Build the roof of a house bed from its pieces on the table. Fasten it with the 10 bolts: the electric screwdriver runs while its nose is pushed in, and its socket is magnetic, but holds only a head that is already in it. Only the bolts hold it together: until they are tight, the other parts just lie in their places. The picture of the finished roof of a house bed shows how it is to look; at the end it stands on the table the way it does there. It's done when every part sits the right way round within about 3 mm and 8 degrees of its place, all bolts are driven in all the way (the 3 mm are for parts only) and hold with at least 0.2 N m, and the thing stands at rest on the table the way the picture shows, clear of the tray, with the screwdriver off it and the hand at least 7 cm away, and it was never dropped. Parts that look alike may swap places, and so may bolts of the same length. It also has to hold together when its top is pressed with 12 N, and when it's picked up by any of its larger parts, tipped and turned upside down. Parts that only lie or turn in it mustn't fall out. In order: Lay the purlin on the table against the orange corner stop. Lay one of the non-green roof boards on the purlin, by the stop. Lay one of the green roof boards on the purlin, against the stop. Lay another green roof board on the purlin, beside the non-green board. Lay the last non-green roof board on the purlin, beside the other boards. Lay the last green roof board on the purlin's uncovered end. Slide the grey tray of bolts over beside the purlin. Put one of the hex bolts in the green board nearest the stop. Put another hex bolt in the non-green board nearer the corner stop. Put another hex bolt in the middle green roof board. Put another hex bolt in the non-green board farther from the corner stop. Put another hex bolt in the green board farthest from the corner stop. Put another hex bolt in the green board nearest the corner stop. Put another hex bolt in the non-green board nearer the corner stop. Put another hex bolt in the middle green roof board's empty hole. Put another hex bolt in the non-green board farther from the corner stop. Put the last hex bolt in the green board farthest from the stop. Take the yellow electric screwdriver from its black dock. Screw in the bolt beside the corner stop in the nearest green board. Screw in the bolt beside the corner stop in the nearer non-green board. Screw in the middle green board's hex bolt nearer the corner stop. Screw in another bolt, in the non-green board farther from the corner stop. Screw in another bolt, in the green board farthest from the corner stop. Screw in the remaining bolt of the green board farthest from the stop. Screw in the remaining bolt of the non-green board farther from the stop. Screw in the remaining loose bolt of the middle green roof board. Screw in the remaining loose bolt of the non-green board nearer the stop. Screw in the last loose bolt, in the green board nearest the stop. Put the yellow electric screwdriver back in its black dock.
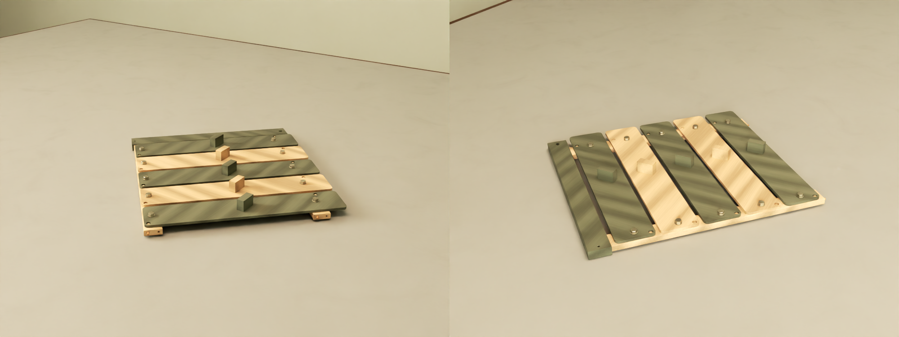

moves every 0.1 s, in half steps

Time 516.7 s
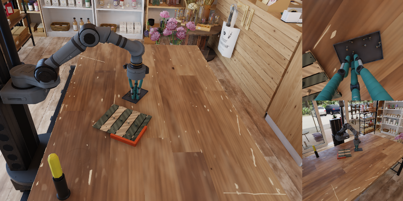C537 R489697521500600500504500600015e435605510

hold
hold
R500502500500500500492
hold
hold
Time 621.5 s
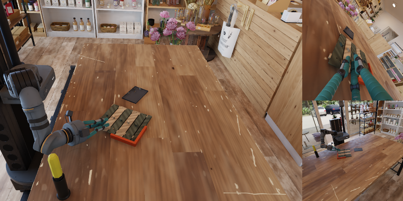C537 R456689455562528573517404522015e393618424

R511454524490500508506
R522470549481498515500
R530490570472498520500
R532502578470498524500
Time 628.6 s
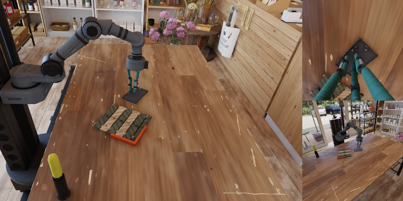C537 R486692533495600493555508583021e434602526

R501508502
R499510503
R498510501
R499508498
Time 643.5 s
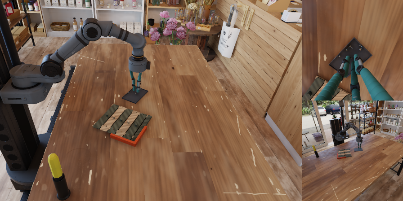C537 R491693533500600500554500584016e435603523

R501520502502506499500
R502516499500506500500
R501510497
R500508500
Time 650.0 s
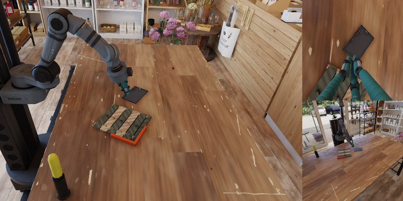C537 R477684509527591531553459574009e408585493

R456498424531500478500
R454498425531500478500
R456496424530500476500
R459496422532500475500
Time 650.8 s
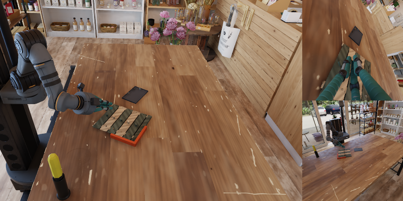C537 R457683475555552565530415543009e394594448

R453500427529500477500
R460512435525500479500
R470524453519500485500
R480532472513500491500
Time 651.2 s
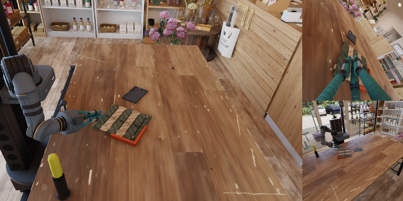C537 R448685460561530573516405526009e388609428

R488534486507500496500
R496530493
R498522496500500500500
R500514500
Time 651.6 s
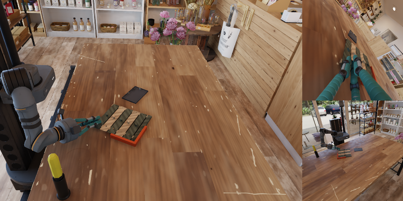C537 R446691458562526574514404523009e389617422

R500508500
R500506500
hold
R500504500
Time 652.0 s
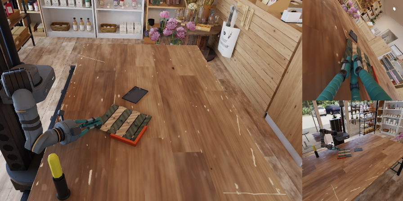C537 R446692458562526574514404523009e389618422

hold
R500502500
R500502500
hold
hold
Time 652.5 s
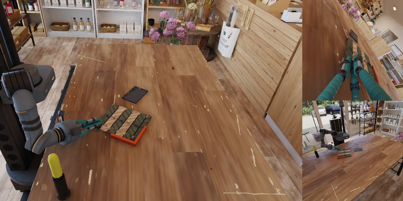C537 R446693458562527574514404523009e389618422

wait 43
R501502502
R501504502
R501504502
R500504500
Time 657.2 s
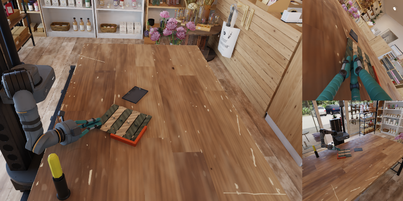C537 R446694459562527574514404523009e389619421

R500504500
hold
R500502500
hold
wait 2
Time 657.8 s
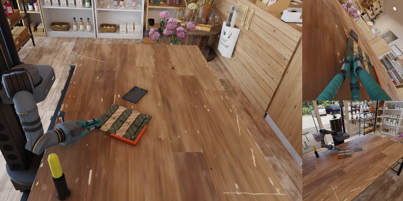C537 R446694459562526574514404523009e390619421

R500502500500500500506
hold
hold
R503500501
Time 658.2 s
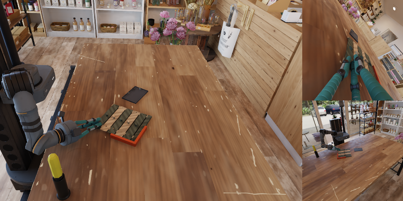C537 R446694459562526574514404523015e390620421

R503498501
hold
hold
hold
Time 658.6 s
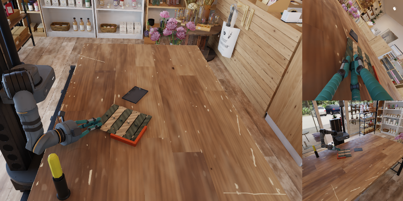C537 R446694459562526574514404523015e390619421

hold
hold
hold
hold
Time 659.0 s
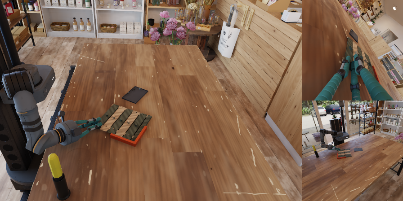C537 R446694459562526574514404523015e390619421

hold
hold
hold
hold
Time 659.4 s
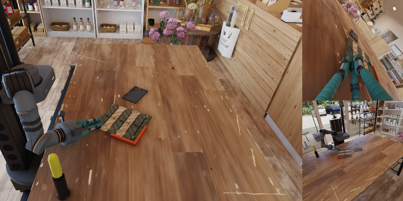C537 R446694459562526574514404523015e390619421

hold
hold
hold
hold
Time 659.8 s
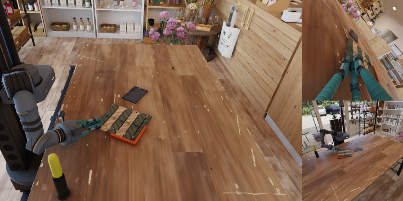C537 R446694459562526574514404523015e390619421

hold
hold
hold
hold
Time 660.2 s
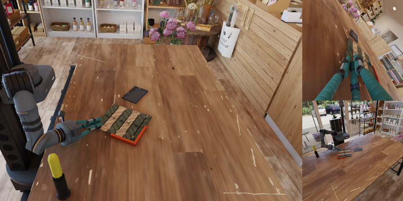C537 R446694459562526574514404523015e390619421

hold
hold
hold
hold
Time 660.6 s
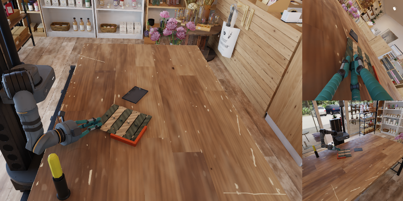C537 R446694459562526574514404523015e390619421

hold
hold
hold
hold
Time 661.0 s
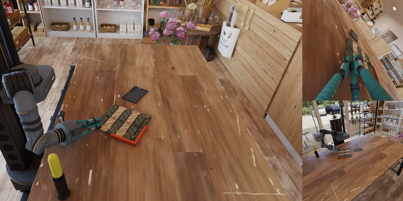C537 R446694459562526574514404523015e390619421

R500500500
hold
hold
hold
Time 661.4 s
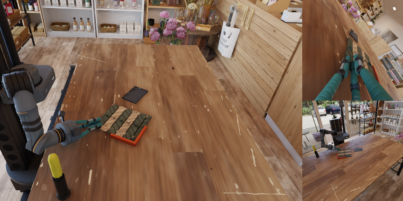C537 R446694459562526574514404523015e390619421

hold
hold
hold
hold
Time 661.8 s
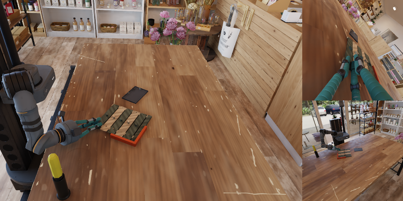C537 R446694459562526574514404523015e390619421

hold
hold
hold
hold
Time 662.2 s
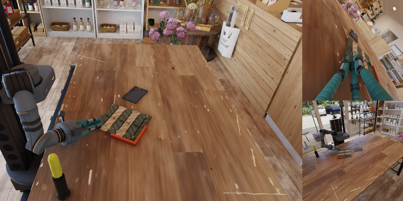C537 R446694459562526574514404523015e390619421

hold
hold
hold
hold
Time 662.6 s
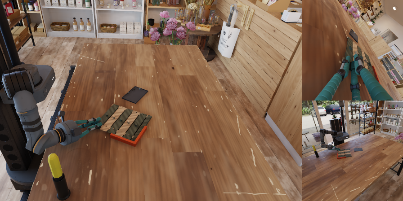C537 R446694459562526574514404523015e390619421

hold
hold
hold
hold
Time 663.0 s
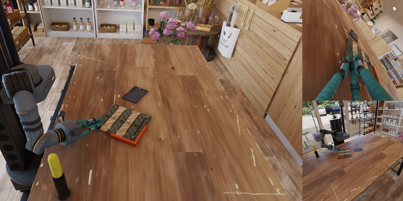C537 R446694459562526574514404523015e390619421

hold
hold
hold
hold
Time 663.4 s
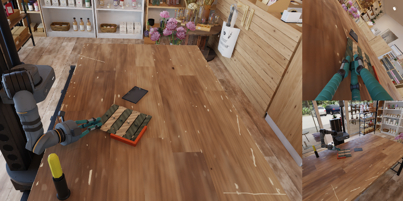C537 R446694459562526574514404523015e390619421

hold
hold
hold
R500490500
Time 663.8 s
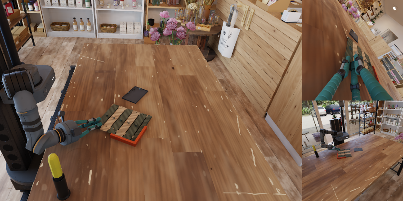C537 R446694459562526574514404523015e390619421

R501474502
R501458506499500503500
R503450514497500506506
R515462535488502516500
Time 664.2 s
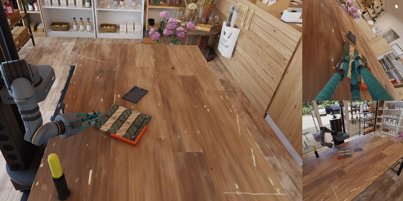C537 R447685461561531573518405525021e388610426

R526484559483502527500e509422584
R531494572479504532500
R530496570477506533500
R530500568478504535500
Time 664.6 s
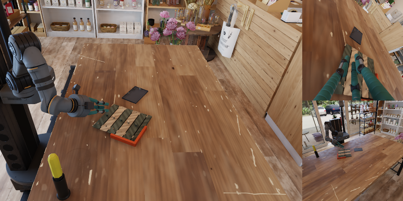C537 R454683476553557563542418539021e391593448

R529502566477506533500
R525504566476508531500
R522506570475508534500
R525506571475508534500
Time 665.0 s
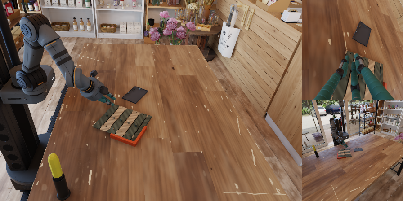C537 R459684491538579549562439549021e394584470

R532504571474510532500
R532500571473510531500
R531500570472510529500
R529502566472512529500
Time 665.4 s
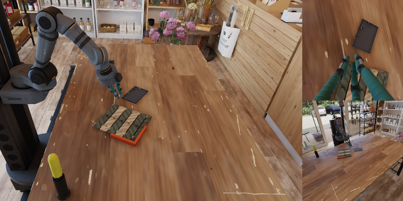C537 R467684507521593529577466554021e401583490

R527504562472512529500
R526506563471512530500
R524506564471514530500
R522512561472512524500
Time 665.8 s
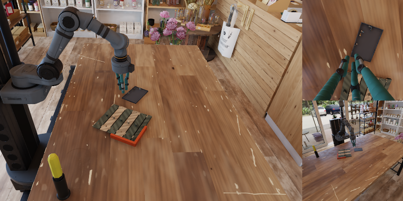C537 R473685522502600507586495551021e416587509

R519522551477510520500
R513526536483508514500
R508524518490504508500
R502518508
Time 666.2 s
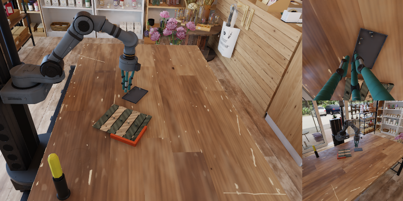C537 R475690528492600496588509547021e427594521

R499514503498500501500
R499510503500500500500
R499508503
hold
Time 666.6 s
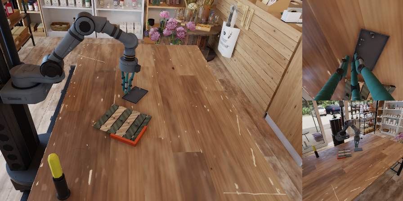C537 R475692529492600496588509547021e428595521

hold
R500502500
hold
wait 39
R501502502
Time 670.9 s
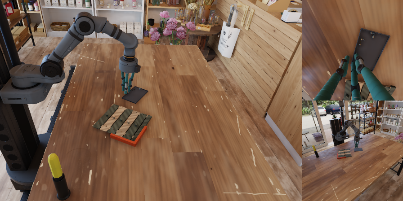C537 R475693529493600496588508547021e428595521

R501506502
R501510502
R499510503
R501508502
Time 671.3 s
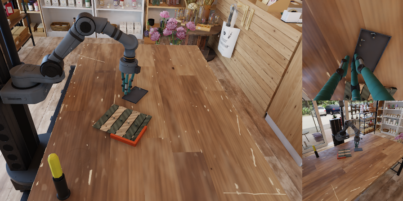C537 R475694529492600496588509547021e428596522

R500506500
R500504500
R500504500
R501504497
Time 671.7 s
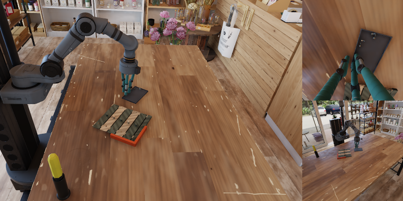C537 R475695529493600496588508547021e429596522

R504502491
R508502486
R512502484
R512502484
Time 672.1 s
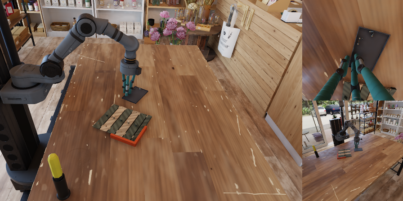C537 R477695527493600496588508547021e430597520

R510504485
R509502488
R503500494
R501498497
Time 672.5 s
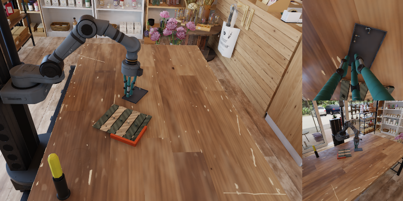C537 R479695525493600496588508547021e431598519

R499494498
R500490500
R500486500
R500484500
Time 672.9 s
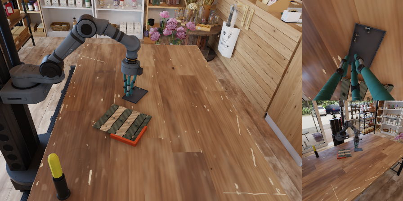C537 R478693524493600496588508547021e430597519

R500486500
R500492500
hold
hold
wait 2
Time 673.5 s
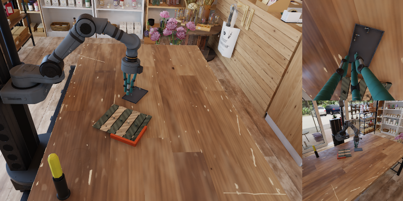C537 R478691524493600496588508547021e430597519

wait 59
R500500500500500500495
R506500503502498499500
R519502510503496494500
R525504512504496491500
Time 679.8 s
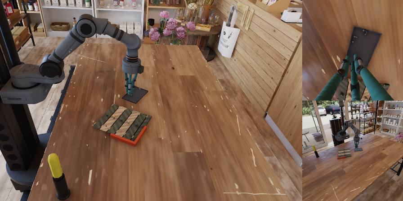C537 R481692526495600498587505549016e430597519

R521504509503496494500
R516502507503496494500
R512502505
R506500503
